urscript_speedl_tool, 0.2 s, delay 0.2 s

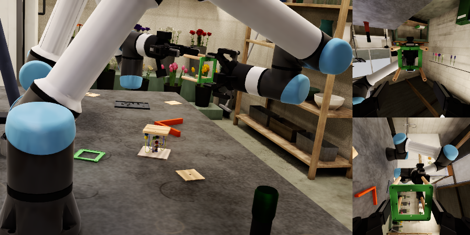R 114 176 1210, -73 0 69, 0 -100 0, 74. L 45 141 1281, 73 0 -68, 68 0 73, 85. Camera 439, 3 26 97, 100 -10 0

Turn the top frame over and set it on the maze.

speedl(in_tool([-0.001, 0.000, 0.001, 0.00, 0.00, 0.00]), a=5) # right
rq_move(64) # right
speedl(in_tool([0.010, -0.008, 0.027, 0.00, 0.00, 0.00]), a=5) # left
rq_move(0) # left
